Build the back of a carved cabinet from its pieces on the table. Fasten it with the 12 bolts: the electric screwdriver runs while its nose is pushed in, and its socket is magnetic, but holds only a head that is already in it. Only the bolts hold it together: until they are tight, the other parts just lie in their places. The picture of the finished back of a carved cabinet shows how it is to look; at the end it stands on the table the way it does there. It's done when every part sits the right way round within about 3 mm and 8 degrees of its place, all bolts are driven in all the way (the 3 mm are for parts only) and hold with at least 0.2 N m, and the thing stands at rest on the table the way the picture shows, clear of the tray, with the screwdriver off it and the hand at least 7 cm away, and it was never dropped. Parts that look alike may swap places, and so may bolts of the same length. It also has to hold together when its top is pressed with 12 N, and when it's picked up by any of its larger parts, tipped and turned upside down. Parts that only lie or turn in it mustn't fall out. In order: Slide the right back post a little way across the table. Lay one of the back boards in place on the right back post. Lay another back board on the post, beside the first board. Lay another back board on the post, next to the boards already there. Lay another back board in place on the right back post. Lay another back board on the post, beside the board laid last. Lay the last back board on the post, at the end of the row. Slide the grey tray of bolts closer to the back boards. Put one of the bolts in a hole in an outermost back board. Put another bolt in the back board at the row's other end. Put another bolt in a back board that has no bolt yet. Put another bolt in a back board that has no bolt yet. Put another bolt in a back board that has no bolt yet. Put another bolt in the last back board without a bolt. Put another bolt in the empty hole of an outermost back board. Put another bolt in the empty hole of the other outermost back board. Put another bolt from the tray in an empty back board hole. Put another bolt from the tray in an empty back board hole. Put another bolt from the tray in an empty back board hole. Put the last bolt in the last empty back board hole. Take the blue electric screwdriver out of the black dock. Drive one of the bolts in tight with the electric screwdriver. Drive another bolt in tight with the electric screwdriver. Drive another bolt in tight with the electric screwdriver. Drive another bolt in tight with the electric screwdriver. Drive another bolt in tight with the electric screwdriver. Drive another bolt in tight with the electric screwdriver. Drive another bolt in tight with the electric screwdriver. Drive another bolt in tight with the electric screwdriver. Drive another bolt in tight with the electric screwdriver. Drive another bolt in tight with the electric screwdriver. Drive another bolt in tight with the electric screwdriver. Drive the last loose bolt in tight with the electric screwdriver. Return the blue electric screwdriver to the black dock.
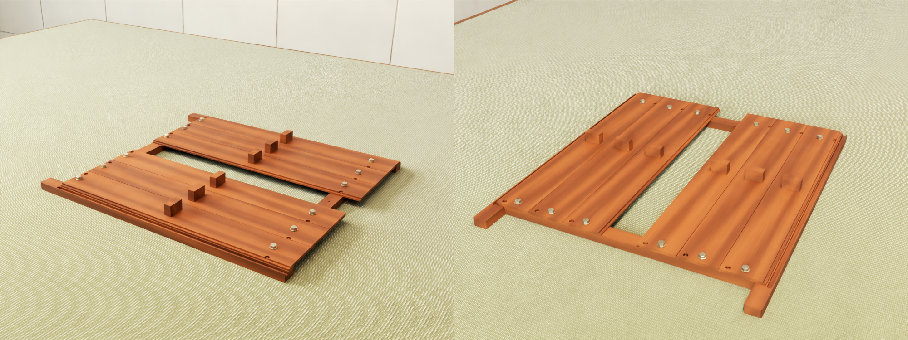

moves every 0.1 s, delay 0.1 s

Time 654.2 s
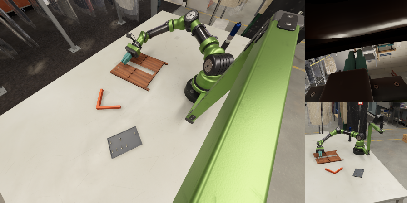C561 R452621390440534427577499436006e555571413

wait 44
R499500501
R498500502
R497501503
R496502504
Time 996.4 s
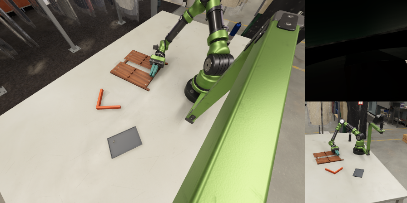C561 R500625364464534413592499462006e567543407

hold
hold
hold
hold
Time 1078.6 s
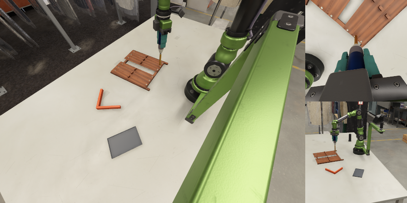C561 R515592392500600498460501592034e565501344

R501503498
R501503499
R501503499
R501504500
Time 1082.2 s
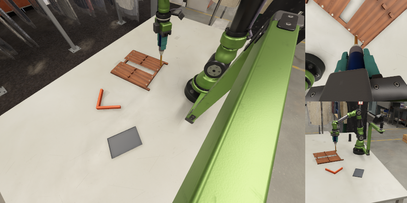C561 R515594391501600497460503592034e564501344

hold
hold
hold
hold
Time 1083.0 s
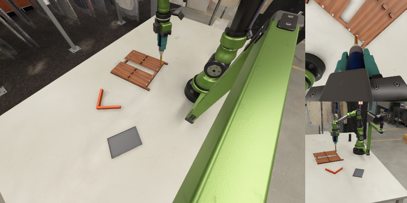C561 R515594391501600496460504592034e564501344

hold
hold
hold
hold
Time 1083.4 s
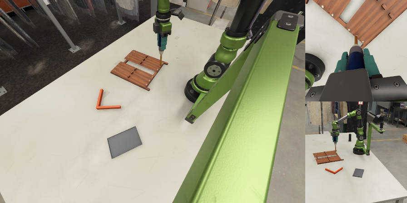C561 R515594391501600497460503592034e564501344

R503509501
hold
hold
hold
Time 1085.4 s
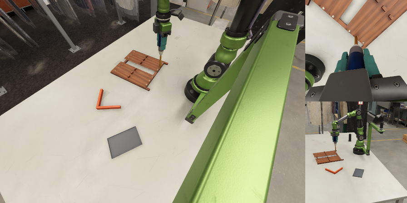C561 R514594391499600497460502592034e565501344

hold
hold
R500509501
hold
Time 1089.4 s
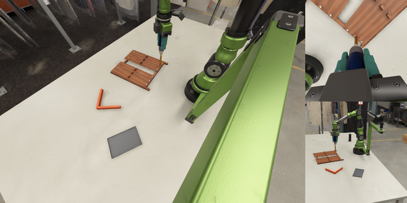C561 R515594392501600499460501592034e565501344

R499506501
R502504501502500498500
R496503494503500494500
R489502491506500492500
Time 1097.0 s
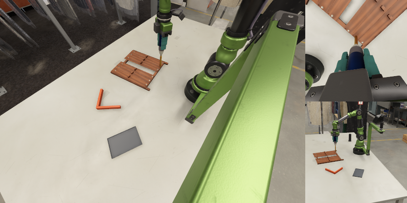C561 R515594391499600498460501592034e565501344

R500503500
hold
R500503500
hold
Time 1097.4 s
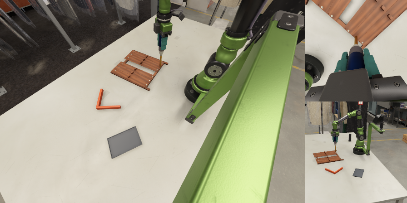C561 R515594391500600498460501592034e565501344

hold
R500503500
hold
hold
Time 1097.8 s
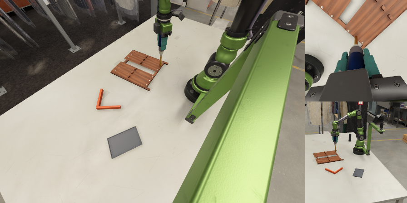C561 R515594391500600498460502591034e565501344

R500503500
hold
hold
R501503500
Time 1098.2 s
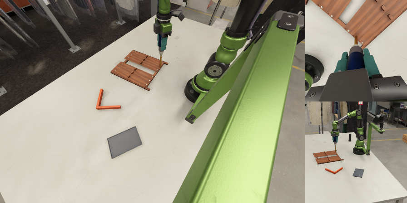C561 R515595391500600498460502591034e565501344

hold
R500503500
R500503500
hold
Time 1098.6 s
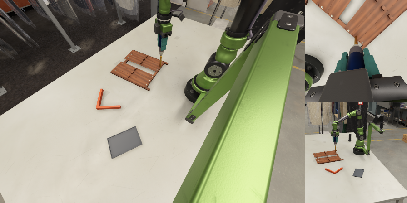C561 R515595391500600498460501592034e565501344

R500504500
hold
hold
hold
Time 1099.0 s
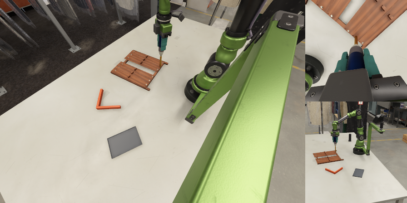C561 R515595391500600498460502592034e565501344

hold
R500503500
hold
R500504500
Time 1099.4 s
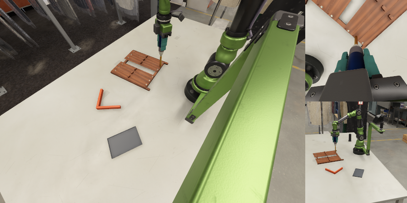C561 R515595391500600498460502591034e565501344

hold
hold
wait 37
R500501500
R500499499501500499500
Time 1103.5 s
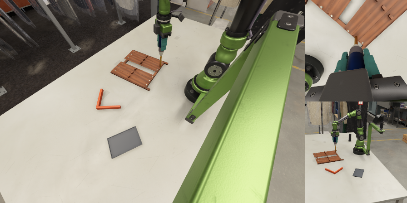C561 R515595391500600498460502592034e564501344

R495499494504500496500
R490500490508500492500
R487502486511500489500
R486503485512500488500
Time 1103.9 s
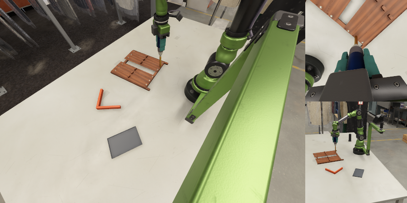C561 R513594389506600505460498592034e564501343

R485505484512500488500
R485506485512500488500
R487505486511500490500
R490502489508500492500
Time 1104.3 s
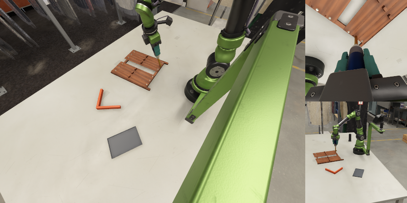C561 R507596383524594523459488590034e555503344

R494497494504500496500
R499492499500500500500
R503489503495500505500
R505489506491500509500
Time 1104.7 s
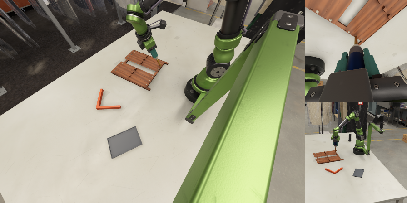C561 R504596380530590530458485589034e551504343

R507490507488500511500
R508492507487500512500
R508494508487500513500
R507496508488500512500
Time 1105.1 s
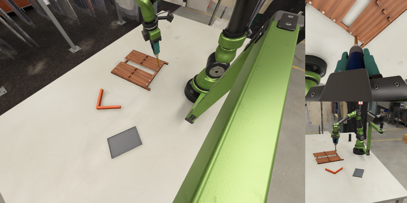C561 R507592383516598514459493591034e560502343

R506497506490500510500
R505498505493500507500
R503499503497500504500
hold
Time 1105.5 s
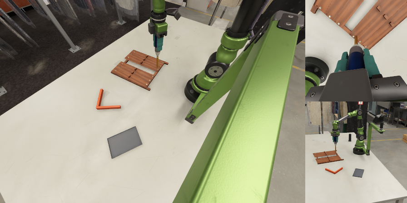C561 R509591385501600499460501592034e565501343

R500499500
hold
hold
hold
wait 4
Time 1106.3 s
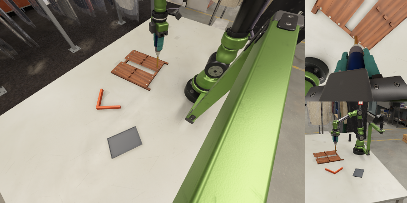C561 R510591386499600499460501592034e566501342

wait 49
R500500499
R501500497
R503501495
R504502494
R503502495
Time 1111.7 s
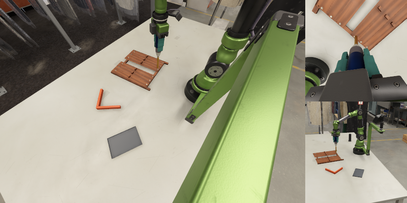C561 R511592384499600499460501592034e567501342

R501502497
R500503499
R500503500
R500503500
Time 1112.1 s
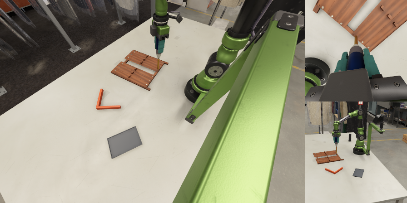C561 R511593383499600499460501592034e567501342

R500503500
R500503500
R500504500
R500504500
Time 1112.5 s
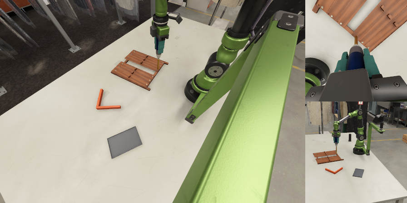C561 R511594383500600499460501592034e567501342

hold
hold
hold
R500503500
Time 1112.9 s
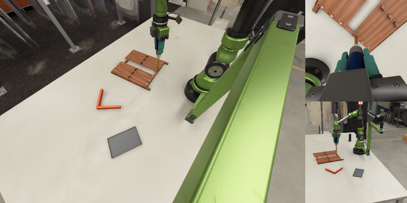C561 R511594383500600499460501592034e566501342

R501504500
hold
hold
R500503500
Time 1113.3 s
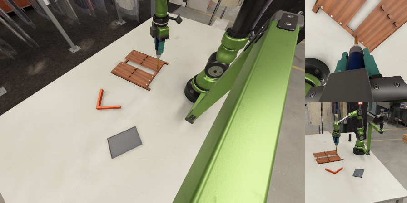C561 R511594383499600499460501592034e566501342

hold
hold
hold
R500504500
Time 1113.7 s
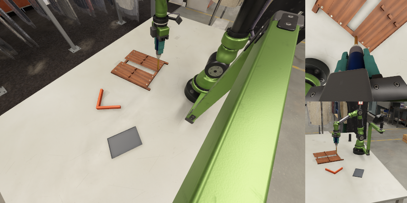C561 R511594383500600499460501592034e566501342

hold
hold
R500504500
hold
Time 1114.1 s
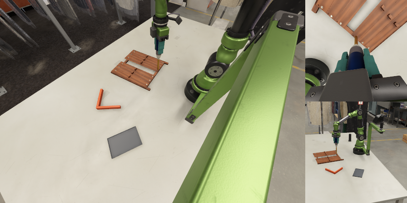C561 R511595383500600499460501592034e566501342

hold
hold
R500504500
hold
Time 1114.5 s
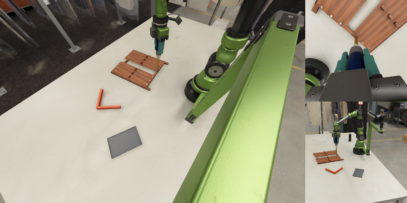C561 R511595383500600499460501592034e566501342

hold
R500504500
hold
hold
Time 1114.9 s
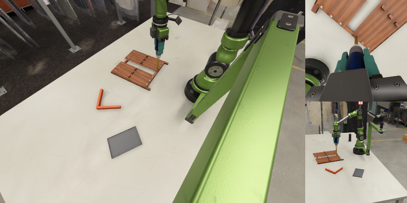C561 R511595383500600499460501592034e566501342

hold
hold
hold
hold
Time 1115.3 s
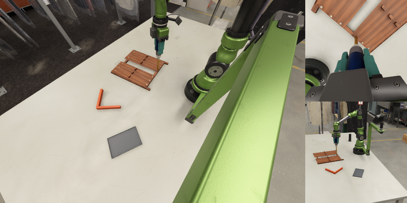C561 R511595383500600499460501592034e566501342

hold
hold
hold
hold
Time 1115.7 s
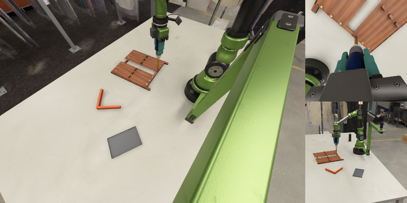C561 R511595383500600499460501592034e566501342

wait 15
R500502500
R500500499
R497499496503500498500
R493500490507500495500
R490501485511500492500
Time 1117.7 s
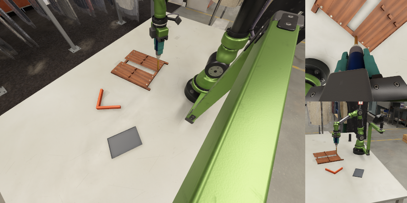C561 R510594382502600502460499592034e566501342

R488503483513500490500
R487505482514500489500
R487506482514500489500
R489505484513500491500
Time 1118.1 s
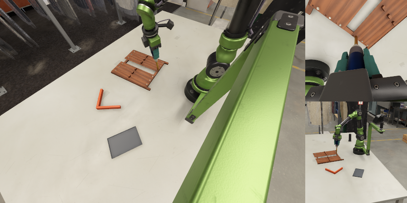C561 R505596375517596523459486590034e561502342

R491503487510500493500
R493498492506500496500
R496493496501500499500
R499490499496500503500
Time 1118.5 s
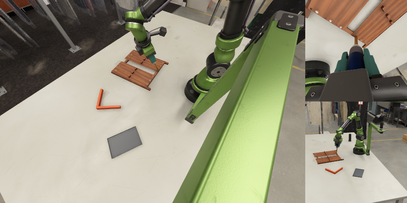C561 R502596370526590535457478588034e552503341

R500489499491500507500
R500490499487500509500
R499492499486500510500
R499494499486500510500
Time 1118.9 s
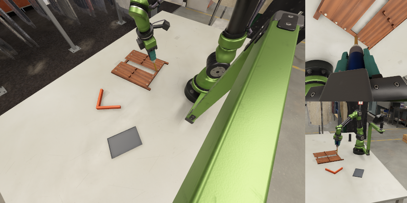C561 R501592370516596521459487590034e559502341

R499495499486500510500
R500496500488500509500
R500498500491500507500
R500499500494500504500
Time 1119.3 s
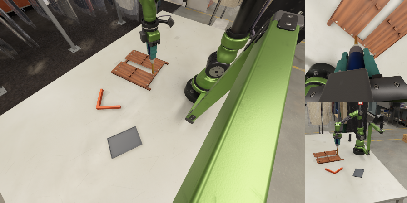C561 R501591370502600502460499592034e565501341

hold
hold
hold
hold
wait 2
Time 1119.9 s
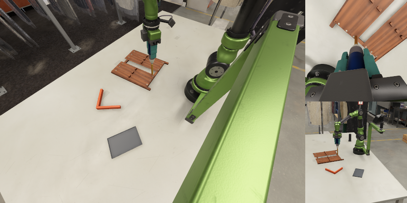C561 R501591369500600498460502592034e565501341

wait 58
R500499500500500501500
hold
hold
hold
hold
hold
hold
hold
hold
R500500499
R501500497
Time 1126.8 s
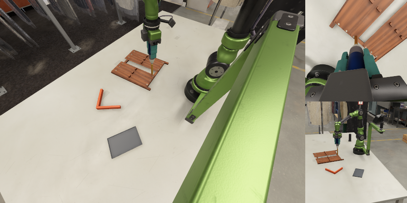C561 R501591369499600498460501592034e566501341

R502501495
R503502494
R503503496
R501503498
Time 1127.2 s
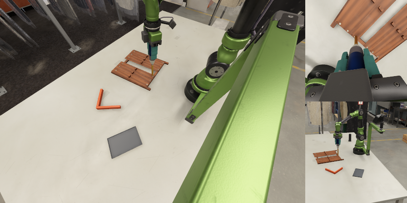C561 R502592368499600498460501592034e567501340

R500502499
R500502500
R500503500
R500505500
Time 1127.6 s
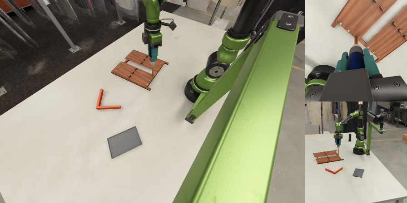C561 R502593367499600498460501592034e567501340

R500505500
R501505500
hold
R500504498
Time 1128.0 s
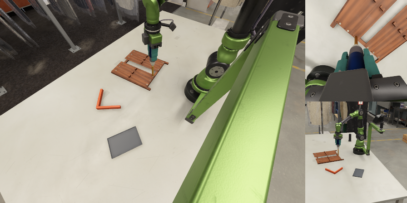C561 R502594368499600499460501592034e566501340

hold
R499504500
hold
hold
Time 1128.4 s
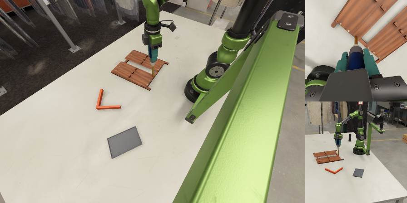C561 R502594367500600498460502592034e566501340

R500504500
hold
hold
hold
